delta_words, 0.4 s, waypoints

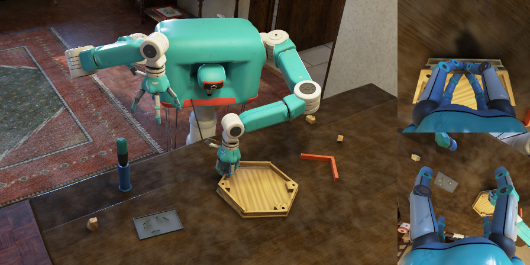R -107 746 1164, 0 100 0, 99 0 16, 126, tips 0 -73 123, 72 0 123, 0 72 123, -72 0 123. L 145 1066 1233, -3 100 -2, -34 1 94, 6, tips 0 8 121, 10 0 122, 0 -12 121, -12 0 121. Base. Camera 1104, 2 58 81, 100 -4 0

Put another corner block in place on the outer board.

R right 0t500500500m500500500r500500500 L right 2 down 1 tipaway 1 tipleft 1 close 6t500491495i484500491m500515492r514500492 B500500500
